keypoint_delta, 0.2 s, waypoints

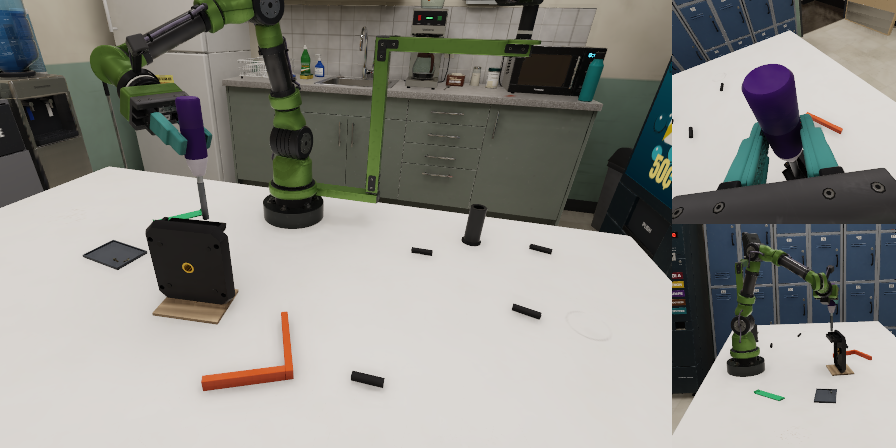R -226 159 578, 72 45 -52, -59 0 -81, 35. Camera 468, 1 47 89, 100 -3 0

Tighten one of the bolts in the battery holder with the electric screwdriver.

R499506499495500493507500509
